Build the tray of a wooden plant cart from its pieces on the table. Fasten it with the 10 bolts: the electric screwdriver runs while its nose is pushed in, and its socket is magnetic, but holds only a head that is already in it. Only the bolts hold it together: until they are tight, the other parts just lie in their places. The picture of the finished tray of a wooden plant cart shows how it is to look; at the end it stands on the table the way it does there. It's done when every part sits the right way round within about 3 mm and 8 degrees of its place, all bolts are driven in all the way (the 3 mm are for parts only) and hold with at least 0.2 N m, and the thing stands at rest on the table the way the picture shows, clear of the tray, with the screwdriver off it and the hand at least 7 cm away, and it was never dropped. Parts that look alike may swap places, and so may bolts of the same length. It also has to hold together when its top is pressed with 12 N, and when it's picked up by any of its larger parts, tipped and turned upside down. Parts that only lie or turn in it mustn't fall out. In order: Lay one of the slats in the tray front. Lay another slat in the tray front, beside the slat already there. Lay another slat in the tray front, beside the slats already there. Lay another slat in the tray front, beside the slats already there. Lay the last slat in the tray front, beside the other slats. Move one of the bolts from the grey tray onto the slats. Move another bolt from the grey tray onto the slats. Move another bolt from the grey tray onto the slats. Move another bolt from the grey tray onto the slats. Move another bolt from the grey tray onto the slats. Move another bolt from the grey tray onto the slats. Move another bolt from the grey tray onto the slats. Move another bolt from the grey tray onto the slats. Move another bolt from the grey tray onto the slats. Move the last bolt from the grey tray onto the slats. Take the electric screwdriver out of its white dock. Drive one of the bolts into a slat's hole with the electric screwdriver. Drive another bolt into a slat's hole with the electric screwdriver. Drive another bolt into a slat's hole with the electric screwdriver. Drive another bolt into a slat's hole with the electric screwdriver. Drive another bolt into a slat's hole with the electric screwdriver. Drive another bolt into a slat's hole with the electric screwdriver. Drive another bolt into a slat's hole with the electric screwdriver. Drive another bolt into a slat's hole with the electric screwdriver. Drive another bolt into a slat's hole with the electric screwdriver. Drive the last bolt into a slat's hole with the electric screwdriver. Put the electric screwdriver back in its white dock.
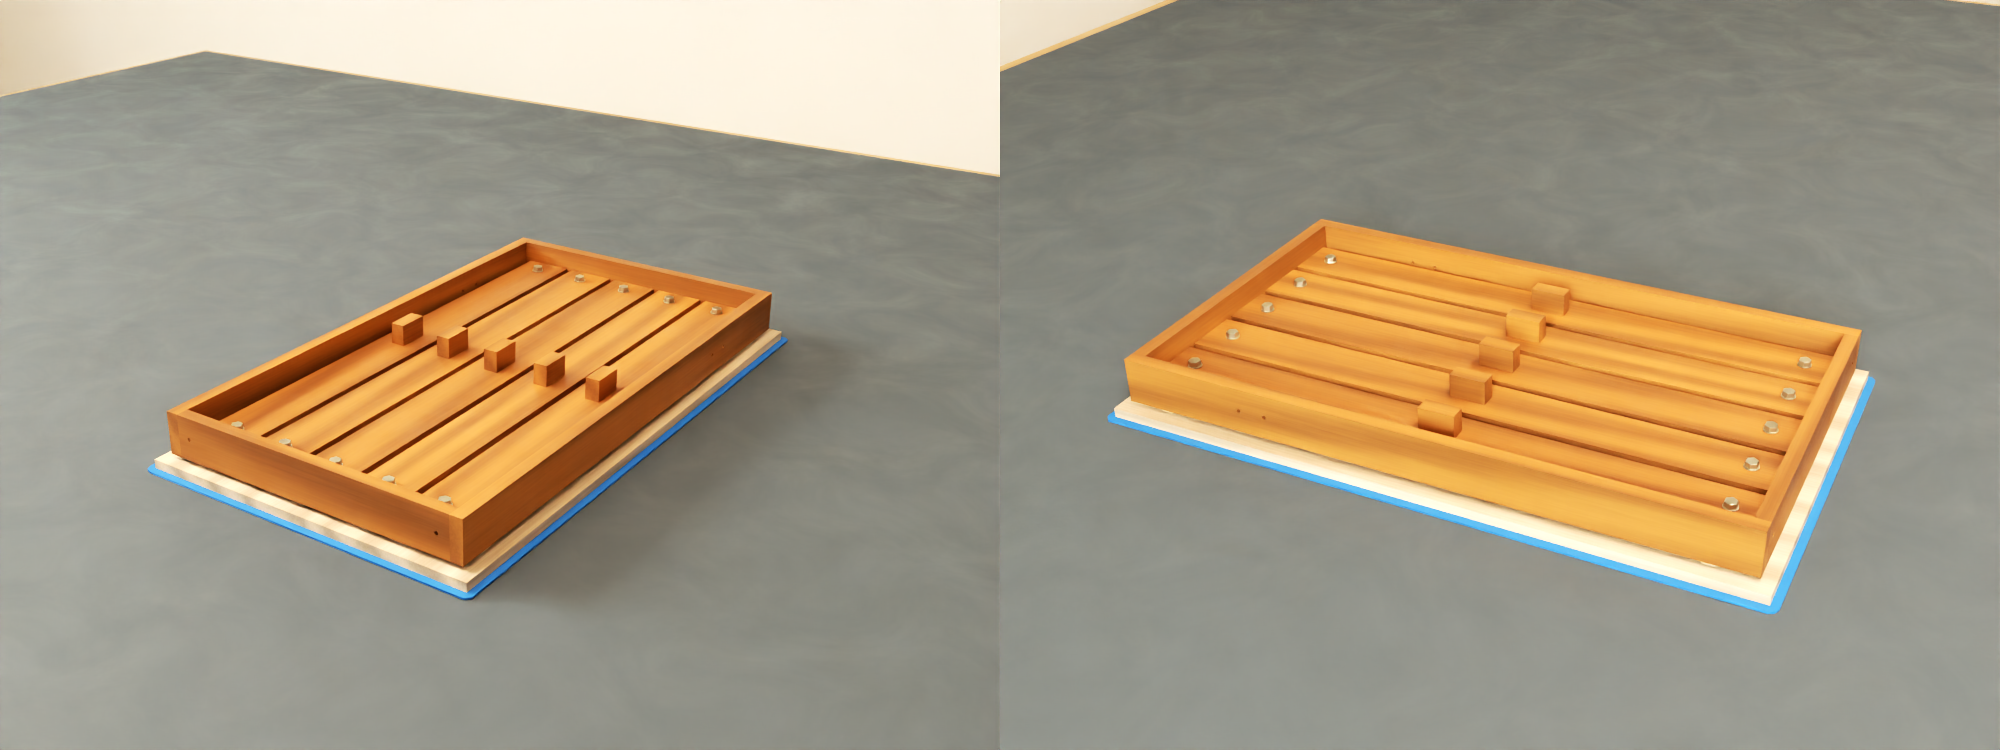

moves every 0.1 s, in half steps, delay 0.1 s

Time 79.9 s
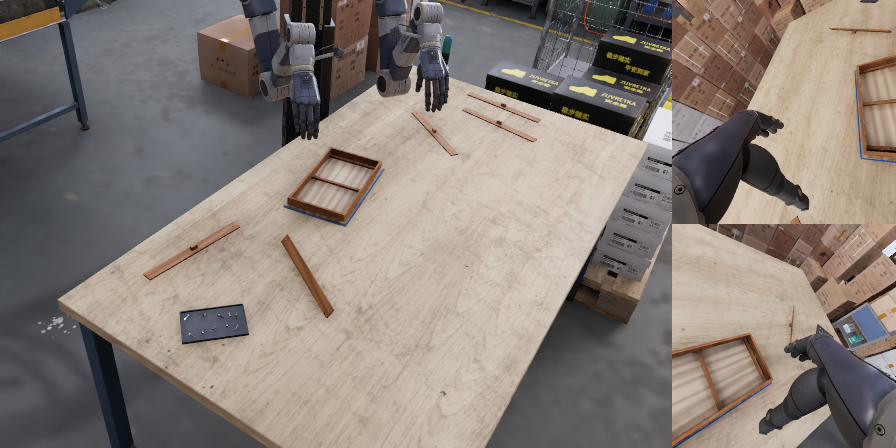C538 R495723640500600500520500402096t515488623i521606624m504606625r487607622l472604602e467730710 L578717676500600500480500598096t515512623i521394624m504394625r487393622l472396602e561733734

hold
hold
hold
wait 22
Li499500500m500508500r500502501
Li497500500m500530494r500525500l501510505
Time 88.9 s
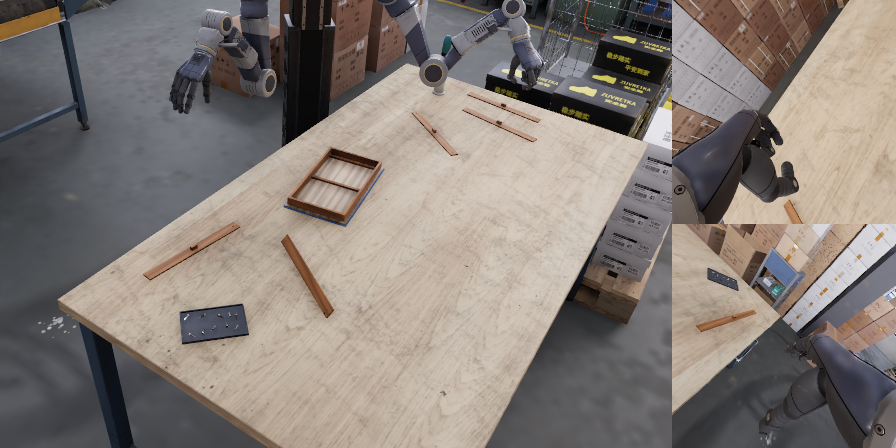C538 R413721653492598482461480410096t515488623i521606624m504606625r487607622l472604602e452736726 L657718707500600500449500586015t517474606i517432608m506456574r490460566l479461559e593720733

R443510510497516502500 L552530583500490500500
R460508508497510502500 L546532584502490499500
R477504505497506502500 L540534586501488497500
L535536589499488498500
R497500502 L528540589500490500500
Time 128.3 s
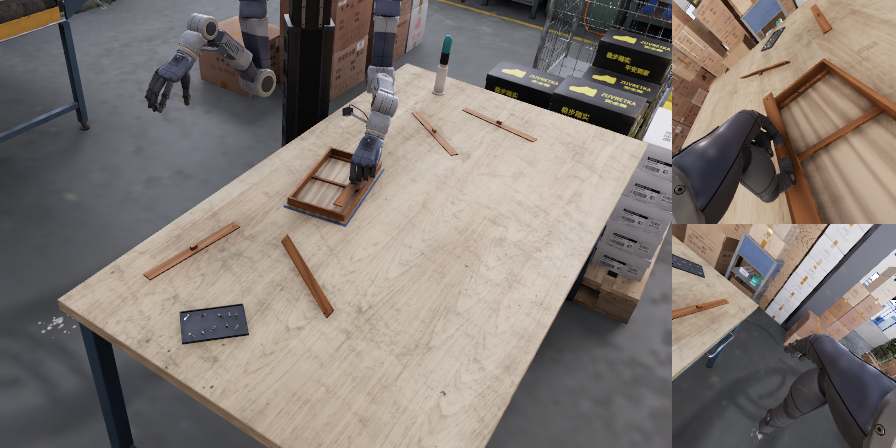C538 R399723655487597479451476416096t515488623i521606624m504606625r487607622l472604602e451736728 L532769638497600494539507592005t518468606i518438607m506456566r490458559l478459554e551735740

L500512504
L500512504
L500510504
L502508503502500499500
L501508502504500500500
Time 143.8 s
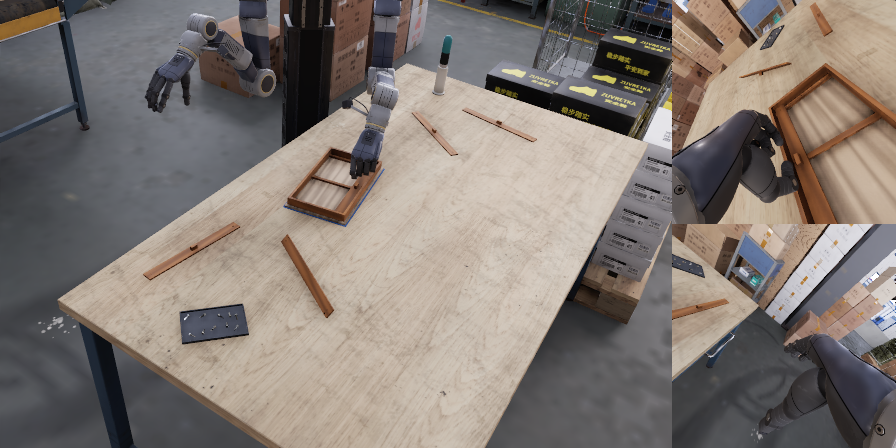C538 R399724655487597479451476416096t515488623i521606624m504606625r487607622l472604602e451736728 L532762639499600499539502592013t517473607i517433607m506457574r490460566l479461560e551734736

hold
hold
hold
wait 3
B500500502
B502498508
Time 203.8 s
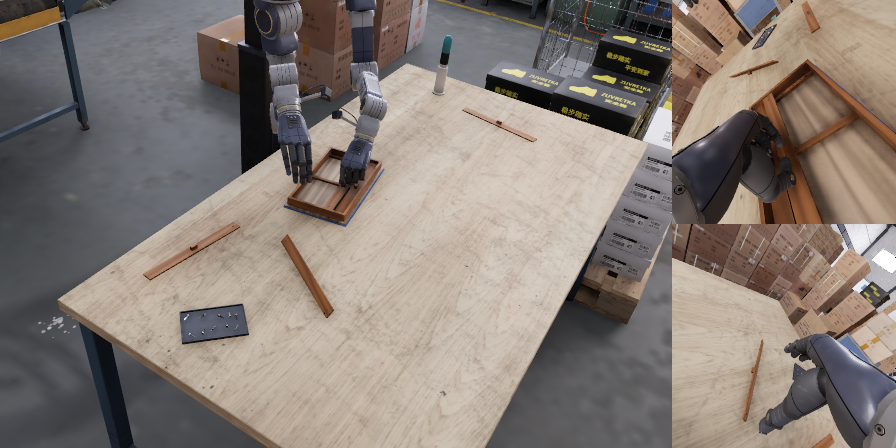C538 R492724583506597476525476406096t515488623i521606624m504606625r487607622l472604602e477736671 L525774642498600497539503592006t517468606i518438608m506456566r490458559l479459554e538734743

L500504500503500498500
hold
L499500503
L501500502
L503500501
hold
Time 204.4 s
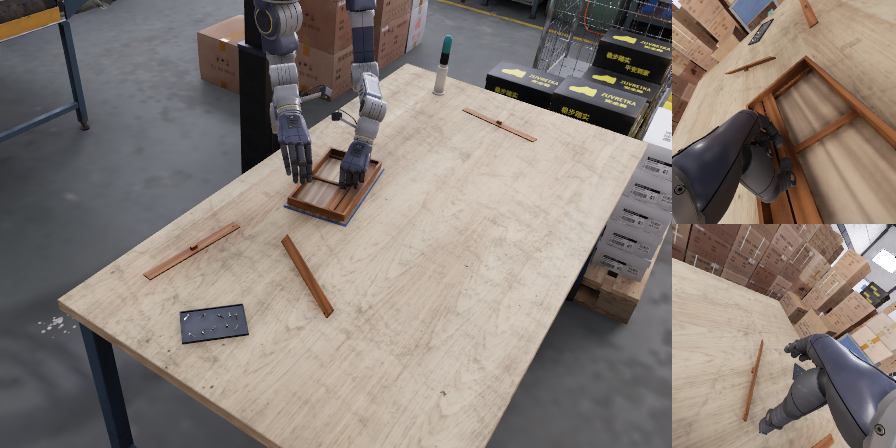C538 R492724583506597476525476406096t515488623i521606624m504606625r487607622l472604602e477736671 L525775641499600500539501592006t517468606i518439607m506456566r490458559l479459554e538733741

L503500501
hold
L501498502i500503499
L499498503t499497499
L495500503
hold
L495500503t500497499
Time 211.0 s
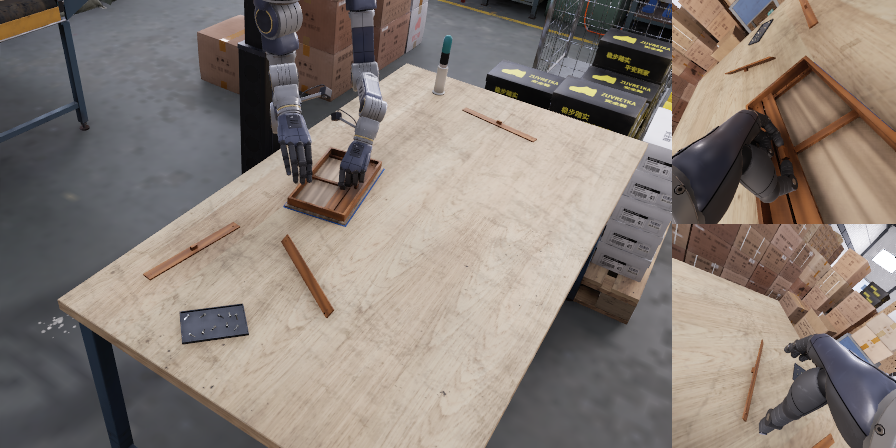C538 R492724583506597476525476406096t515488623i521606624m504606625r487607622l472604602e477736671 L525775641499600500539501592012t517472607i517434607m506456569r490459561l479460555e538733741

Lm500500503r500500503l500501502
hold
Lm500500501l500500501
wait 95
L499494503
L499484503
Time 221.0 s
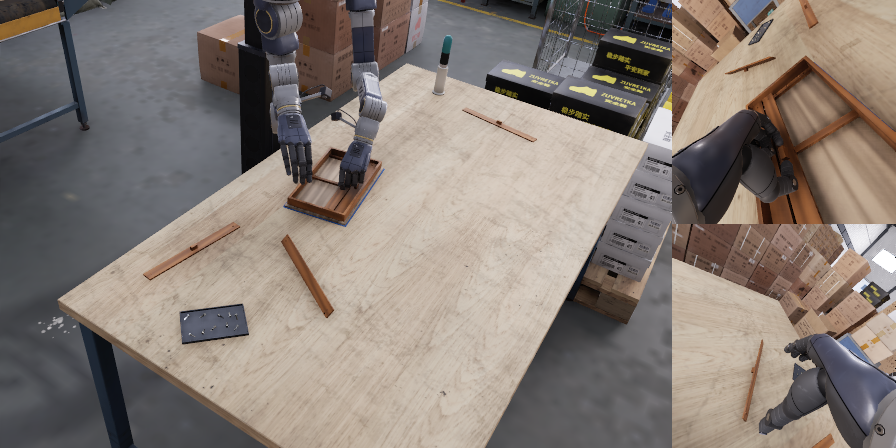C538 R492724583506597476525476406096t515488623i521606624m504606625r487607622l472604602e477736671 L525775641499600500539501592013t517473606i517433607m506456574r490459566l479461559e538733741

L501472502
L500456500
L506446506t500501500i500499500
L520446520502494499500
L539456535502488499500
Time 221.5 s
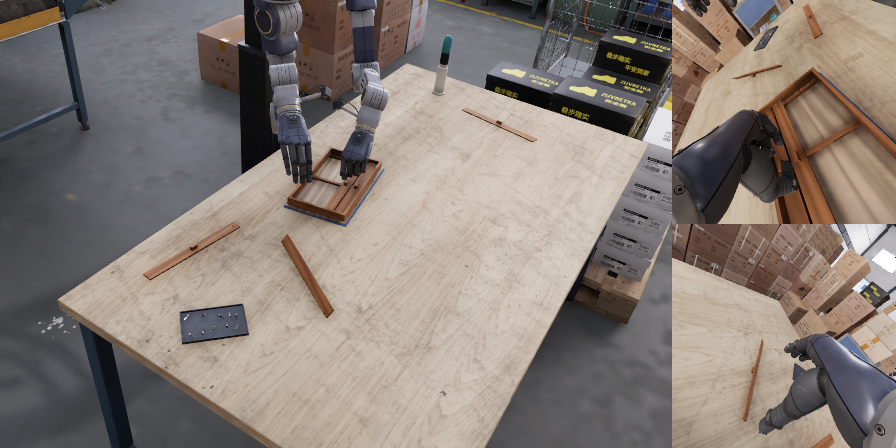C538 R492724583506597476525476406096t515488623i521606624m504606625r487607622l472604602e477736671 L526765642499600500538501592014t517473606i517433607m506456574r490459566l479461559e539733740

L556472552500482500500t500501500
L570484562500478500500
L575490566500478500500
L577492565500480500500
L577492565502480499500
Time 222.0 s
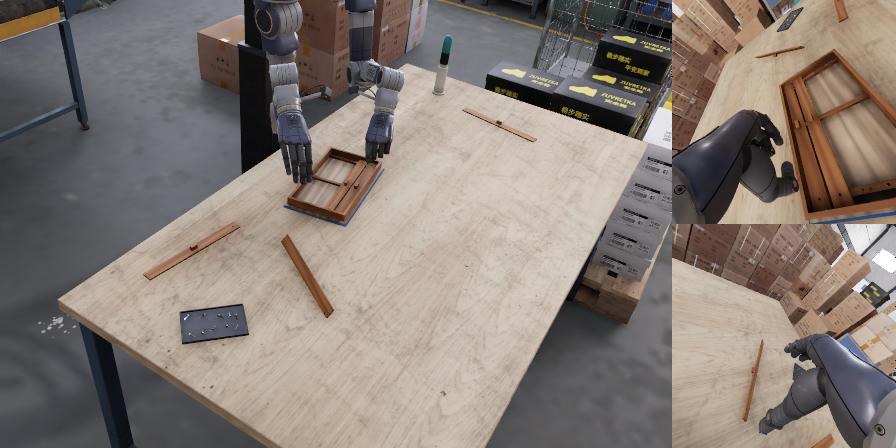C538 R492724583506597476525476406096t515488623i521606624m504606625r487607622l472604602e477736671 L544759657499600499520501598015t517474606i517432607m506456574r490459566l479461559e536736750

L575492566502480499500
L575492566500482500500
L577494565500482500500
L576496563502482499500
L576498563502482499500
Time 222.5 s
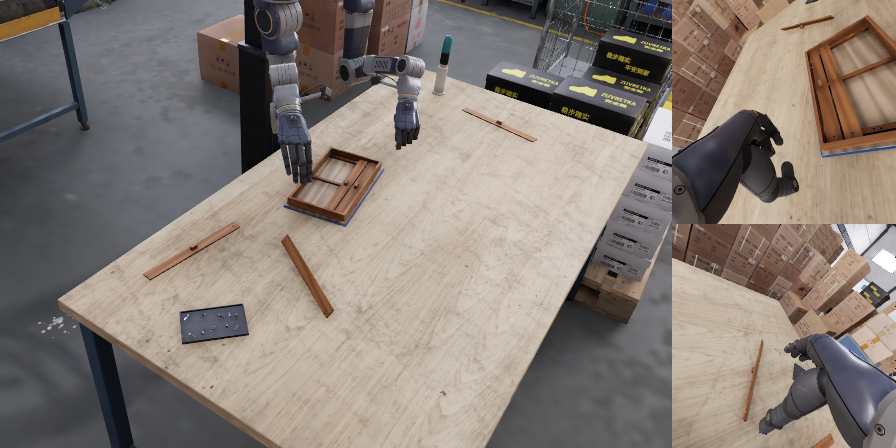C538 R492724583506597476525476406096t515488623i521606624m504606625r487607622l472604602e477736671 L565757675499600499502501600015t517474606i517432607m506456574r490459566l479461559e530737759

L577498565500482500500
L578498567500482500500
L576498568502484499500
L576500568502484499500
L575500566500482500500
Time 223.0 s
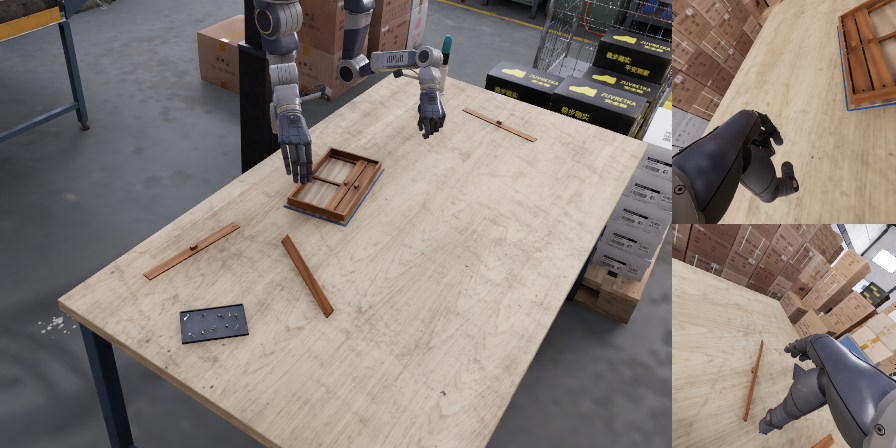C538 R492723583506597476525476406096t515488623i521606624m504606625r487607622l472604602e477736671 L587756693500600499486500599015t517474606i517432607m506456574r490459566l479461559e529737759

L574500564500482500500
L576502563502482499500
L574506564502482499500
L575506566500484500500
L575506566500484500500
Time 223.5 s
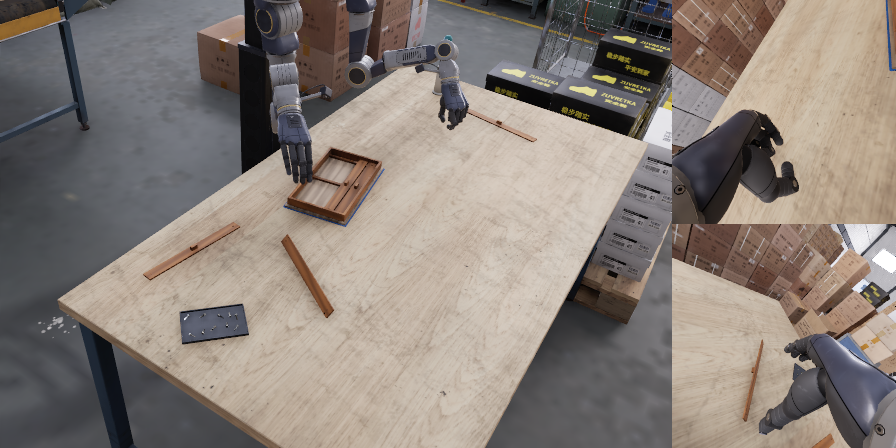C538 R492723583506597476525476406096t515488623i521606624m504606625r487607622l472604602e477736671 L607758710499600500469500595015t517474606i517432607m506456574r490459566l479461559e535736756

L576506563502482499500
L576508563502480499500
L576508563501482497500
L575510566501482497500
L575510566500480500500
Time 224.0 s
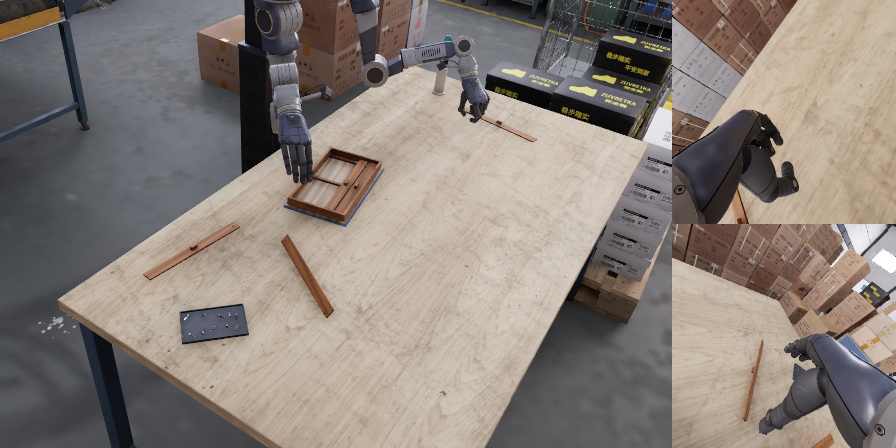C538 R492723583506597476525476406096t515488623i521606624m504606625r487607622l472604602e477736671 L629760728500600500454500589015t517474606i517432607m506456574r490459566l479461559e547734754

L574512564500480500500
L571514564502480499500
L570516562501480497500
L570518562501480497500
L567518562502480499500
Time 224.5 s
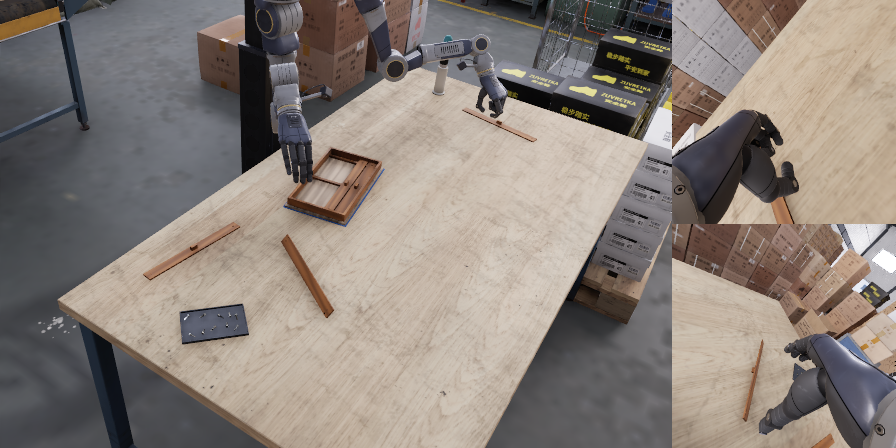C538 R492723583506597476525476406096t515488623i521606624m504606625r487607622l472604602e477736671 L649764745500600499438500578015t517474606i517432607m506456574r490459566l479461559e561729755

L562518553502480499500
L550516542501484497500
L535512530501488497500
L522508519502492499500
hold
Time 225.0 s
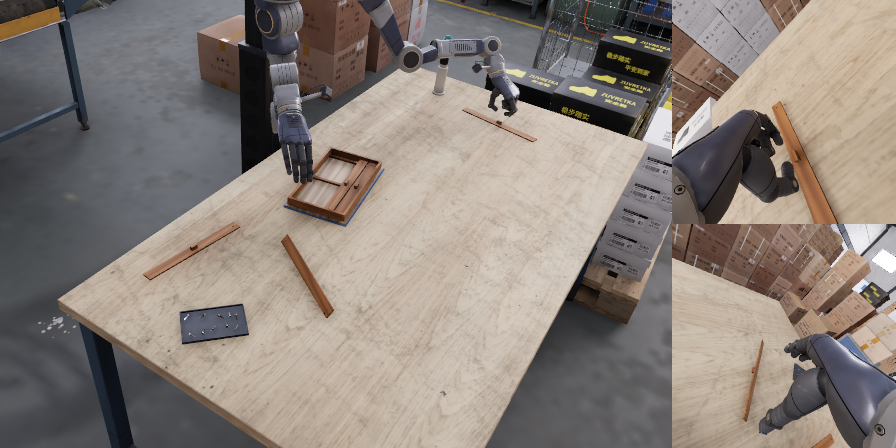C538 R492723583506597476525476406096t515488623i521606624m504606625r487607622l472604602e477736671 L664769757500600500427500568015t517474606i517432607m506456574r490459566l479461559e572722759

hold
hold
L497498499499500498500
hold
hold
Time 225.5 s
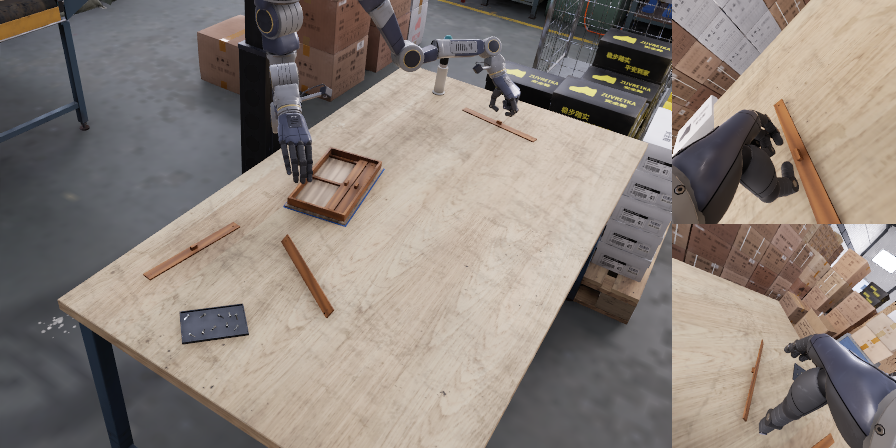C538 R492723583506597476525476406096t515488623i521606624m504606625r487607622l472604602e477736671 L664769757500600500427500568015t517474606i517432607m506456574r490459566l479461559e573721759

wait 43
L499504498
L500518496
L497528492
L497532492
L498530497
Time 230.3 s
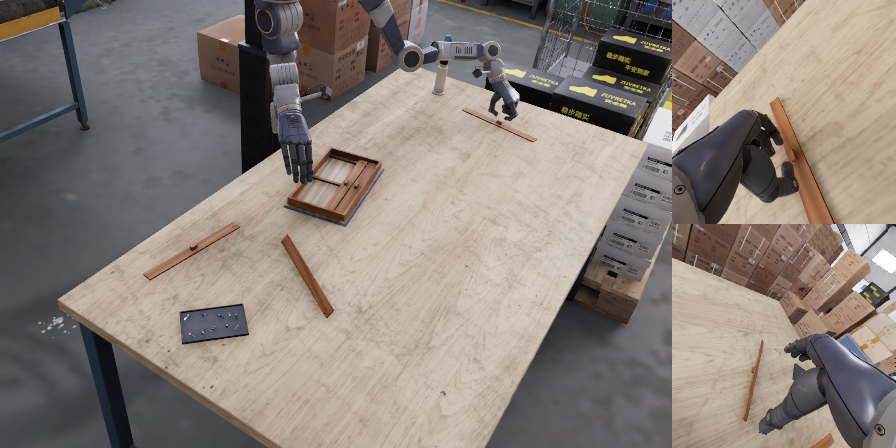C538 R492723583506597476525476406096t515488623i521606624m504606625r487607622l472604602e477736671 L664774756500600500427500568015t517474606i517432607m506456574r490459566l479461559e573721759

L499524498
L498514501
L498504501
hold
hold
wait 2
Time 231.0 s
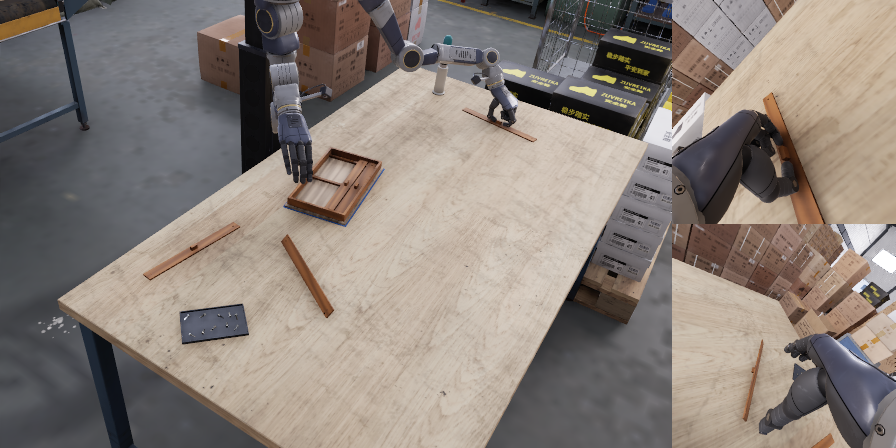C538 R492723583506597476525476406096t515488623i521606624m504606625r487607622l472604602e477736671 L664779756500600500427500568014t517473606i517433607m506456574r490459566l479461559e573721759

hold
Lt500498500i500501500
hold
L497500499t500497499i500502499m500500497r500500497l500499498
Lt500497499i500503499l500500497
Lm500500497r500500497
Li500502500m500500497r500500497l500500498
Lt500499500m500500497r500500497l500499498
Lt500498500i500501500m500500497
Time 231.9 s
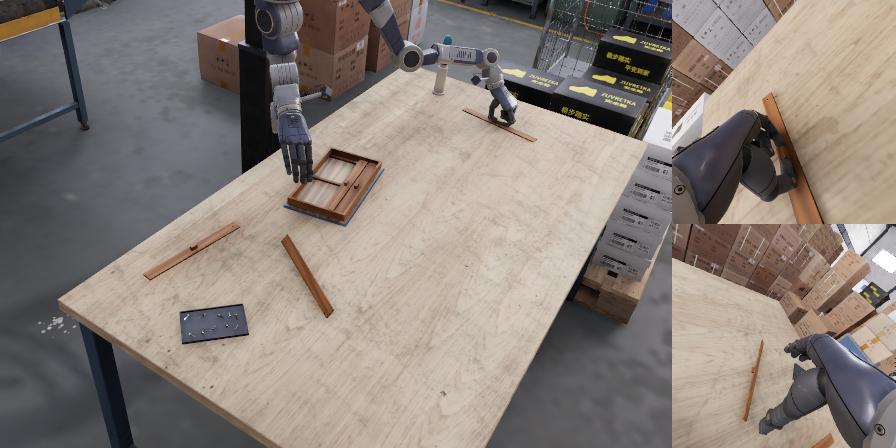C538 R492723583506597476525476406096t515488623i521606624m504606625r487607622l472604602e477736671 L664779756500600500427500568009t517470606i518436607m506456570r490459562l479461556e573722759

Li500502500m500500497r500499498l500499498
Lt500498500
Li500502500
Lt500498500i500502500
hold
Lt500498499
Lt500497499i500502499
hold
hold
hold
Lt501498499
hold
hold
Li500503499
hold
hold
L498498501
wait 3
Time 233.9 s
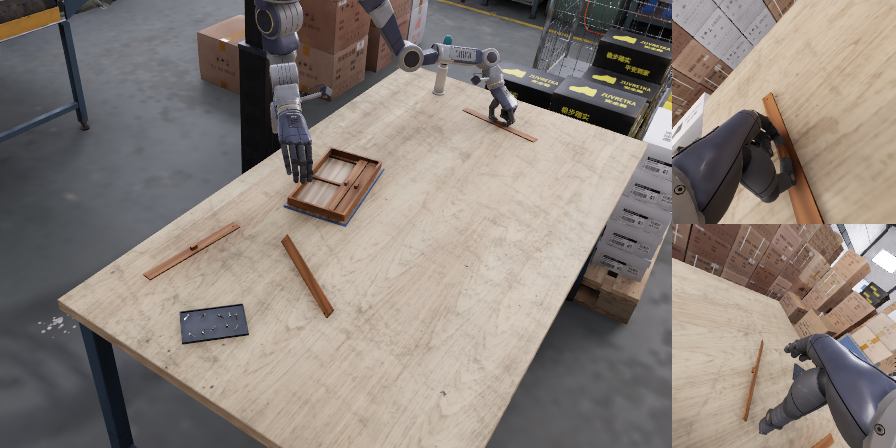C538 R492723583506597476525476406096t515488623i521606624m504606625r487607622l472604602e477736671 L664779756500600500427500568006t518468606i518438607m506456566r490458559l479459554e573721759

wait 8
Lt500498499
hold
hold
L498496501
L498482501
L497466499500498500500
L495450496500496500500e496502486
L490444492500490500500
L480462484501480502500
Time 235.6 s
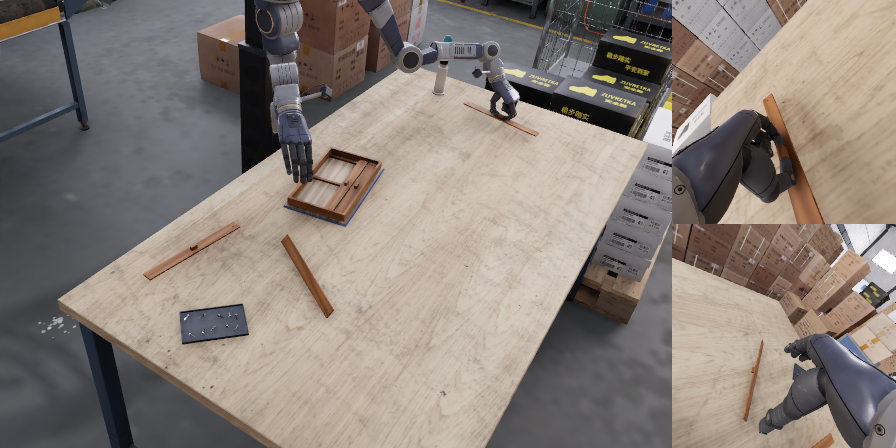C538 R492723583506597476525475406096t515488623i521606624m504606625r487607622l472604602e477736671 L664771755501600500425501566006t518468606i518438607m506456566r490458559l479459554e572722758

L472482478501472502500
L468492475500468500500
L467492474500468500500
L466492472500468500500
L465494470500468500500
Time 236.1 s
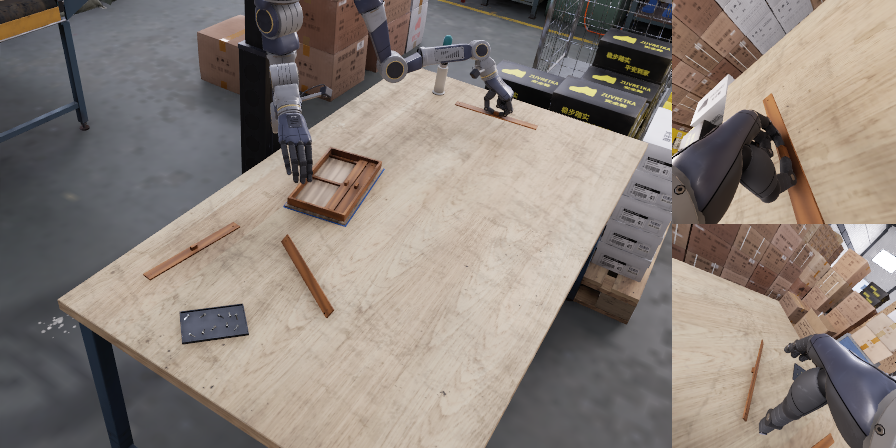C538 R492723583506597476525476406096t515488623i521606624m504606625r487607622l472604602e477736671 L656766749500600500410500543006t518468606i518438607m506456566r490458559l479459554e560729753

L463496471500468500500
L462494470500466500500
L462494470500466500500
L462496470500468500500
L461498468500468500500
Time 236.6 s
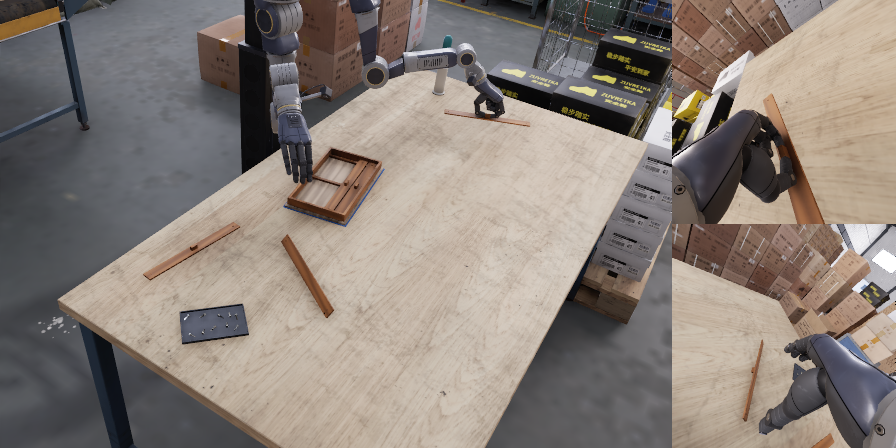C538 R492723583506597476525476406096t515488623i521606624m504606625r487607622l472604602e477736671 L646765741501600501401500513006t518468606i518438607m506456566r490458559l479459554e547733751

L461500468500468500500
L461500468500468500500t499498500
L461500468498466501500
L462500467498466501500
L462502467501468502500t500497499
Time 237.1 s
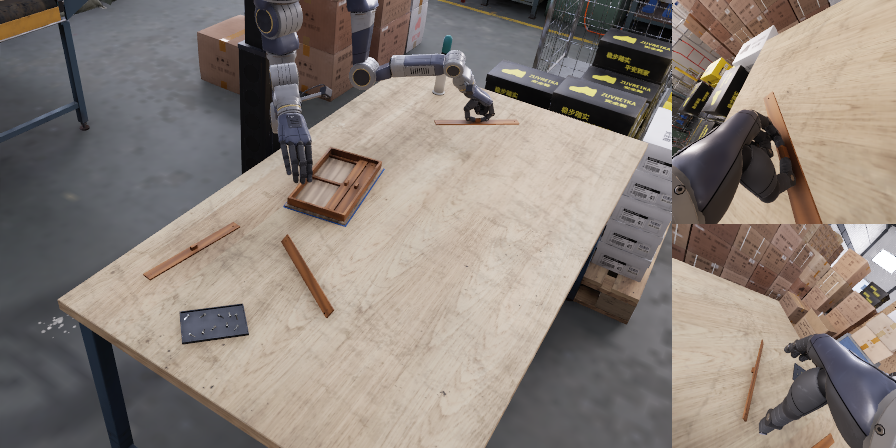C538 R492723583506597476525476406096t515488623i521606624m504606625r487607622l472604602e477736671 L636765732501600500402501482006t517468606i518438607m506456566r490458559l479459554e538735751

L462502470501468502500
L462502470500466500500
L465504470500466500500
L467504471500468500500
L468504473500468500500
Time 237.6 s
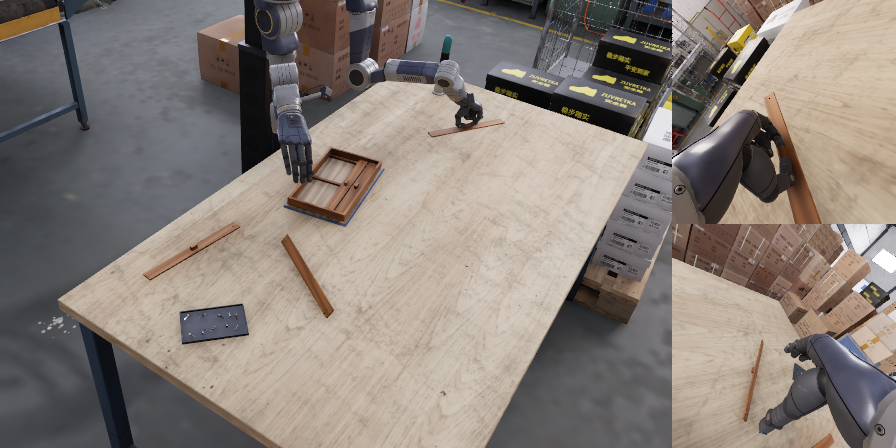C538 R492723583506597476525476406096t515488623i521606624m504606625r487607622l472604602e477736671 L626766723501600501412501452006t517468606i518438607m506456566r490458559l479459554e536735750

L467506474500468500500
L470506474498468501500
L474510478499470503500t501497499
L483524487501480502500
L492540495500490500500
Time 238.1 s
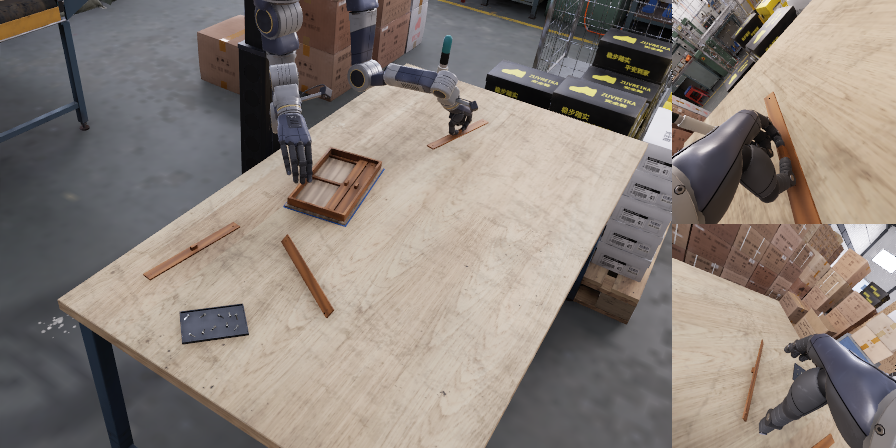C538 R492723583506597476525476406096t515488623i521606624m504606625r487607622l472604602e477736671 L618769716500600501430501429006t517468606i518438607m506456566r490458559l479459554e538734745

L497542499
L498534501
L498524501
L499516503
hold
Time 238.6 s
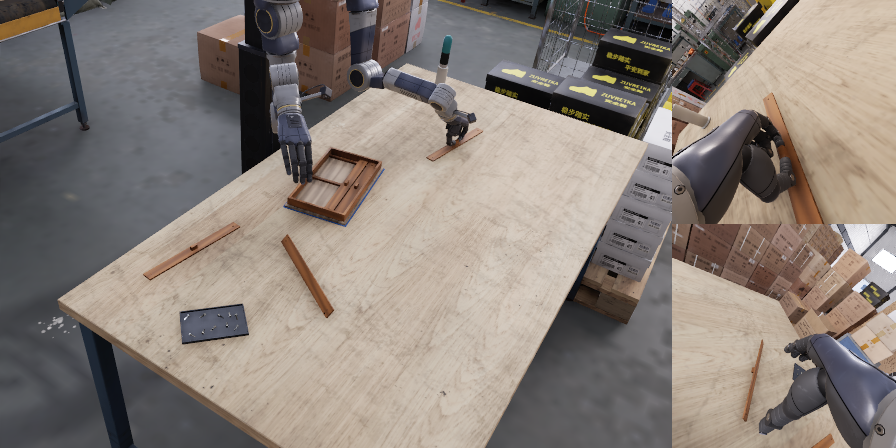C538 R492723583506597476525476406096t515488623i521606624m504606625r487607622l472604602e477736671 L618778716500600501431501427006t517468606i518438607m506456566r490458559l479459554e538734745

hold
L498498501
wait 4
Lt500498499i500502499
Lt500499500i500501500
L498498501t500501500i500499500
Lt500503500i500497500
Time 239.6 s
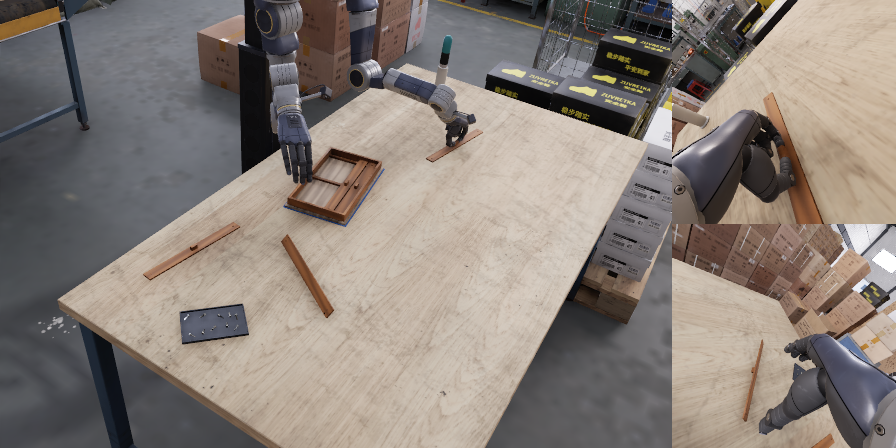C538 R492723583506597476525476406096t515488623i521606624m504606625r487607622l472604602e477736671 L618779716500600501431501427006t517468606i518438607m506456566r490458559l479459554e538734745

Lt500504501i500496500
Lt500505500i500496500
Lm500500503r500500502l500500502
Li499498500m500500505r500500503l500500503
Lm500500506r500500503
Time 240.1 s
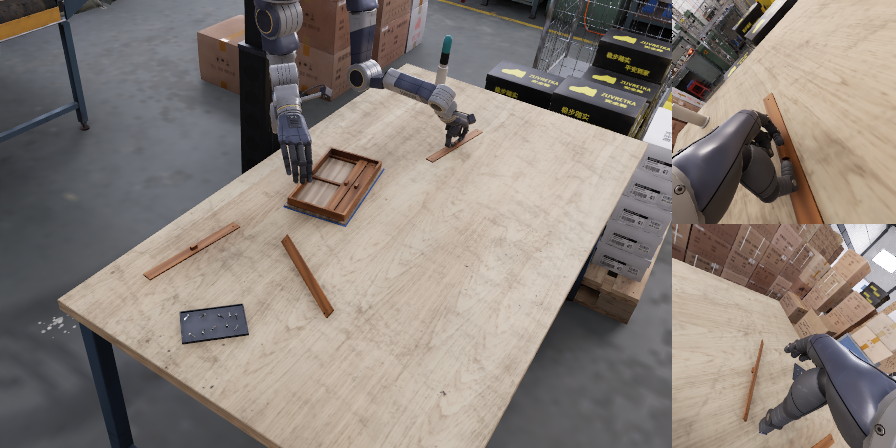C538 R492723583506597476525476406096t515488623i521606624m504606625r487607622l472604602e477736671 L618779716500600501431501427014t517473606i518433607m506456568r490459560l479460555e538734745

Lm500500505r500500503
Lr500501504l500501503
hold
hold
hold
hold
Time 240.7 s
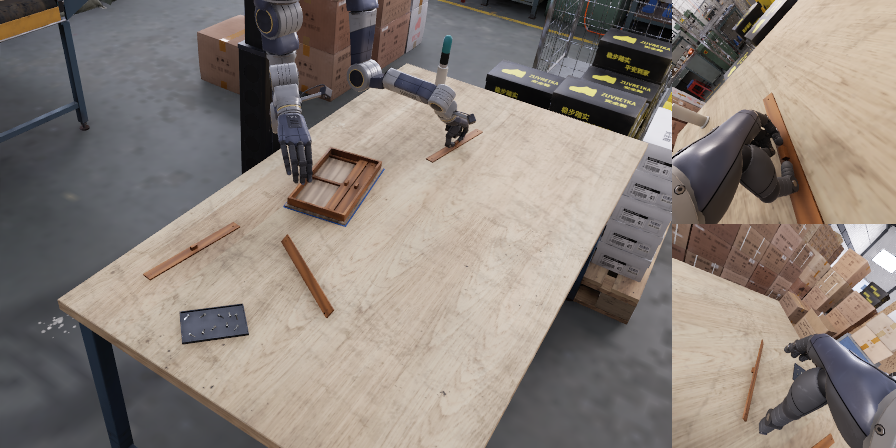C538 R492723583506597476525476406096t515488623i521606624m504606625r487607622l472604602e477736671 L618779716500600501431501427015t517474606i517432607m506456574r490460566l478461559e538734745

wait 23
L498496501
L500488500
L500478500
L498468501500504500500
L498464501500510500500
L499474503500520500500
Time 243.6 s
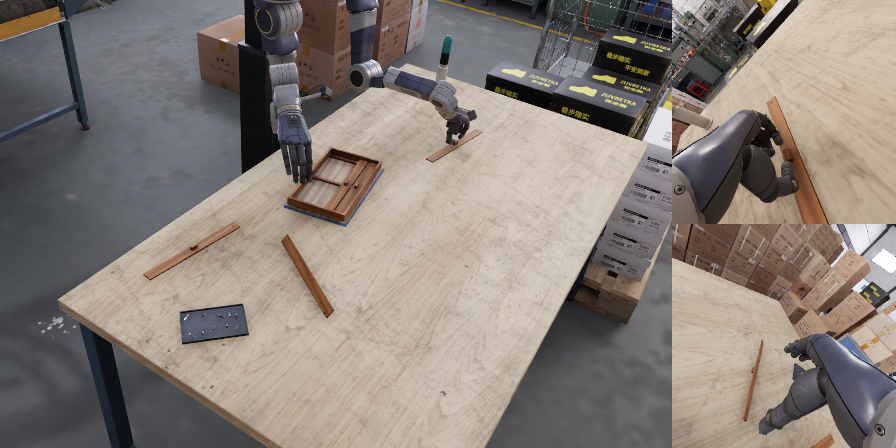C538 R492724583506597476525476406096t515488623i521606624m504606625r487607622l472604602e477736671 L618774715500600501430501428015t517474606i517432607m506456574r490460566l478461559e538734745

L499490503500530500500
L499498503500536500500
L498500501500538500500
L498498501500540500500
L498498501500540500500
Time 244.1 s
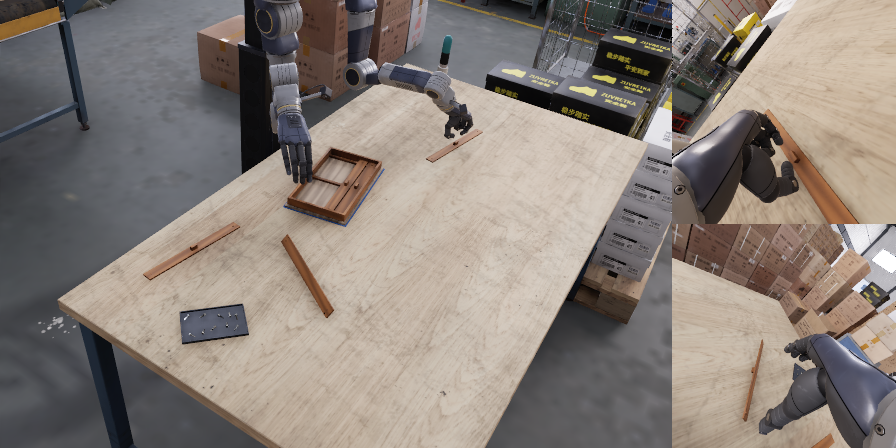C538 R492723583506597476525476406096t515488623i521606624m504606625r487607622l472604602e477736671 L618771716500600501413501450015t517474606i517432607m506456574r490460566l478461559e534736751

L501498502499538498500
L501498502499538498500
L498498501498538501500
L498498501498538501500
L499500503500538500500
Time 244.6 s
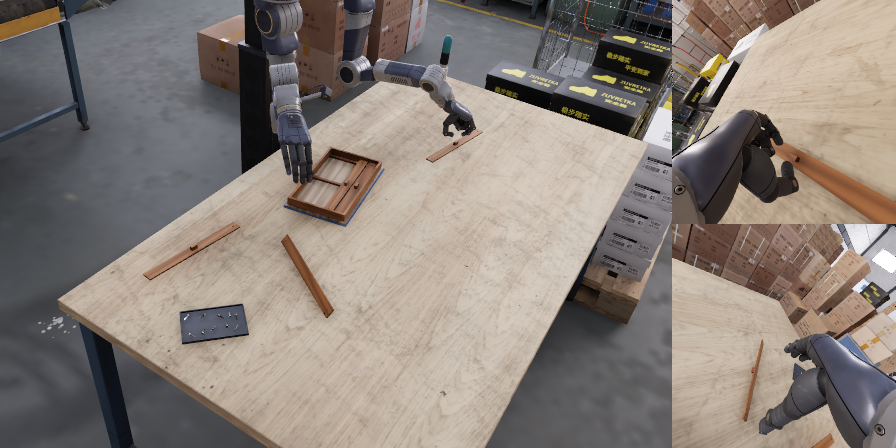C538 R492723583506597476525476406096t515488623i521606624m504606625r487607622l472604602e477736671 L618771715500600501401500485015t517474606i517432607m506456574r490460566l478461559e529737757

L499498503500538500500
L498498501499538498500
L500498500499538498500
L498498501500538500500
L500498500500538500500
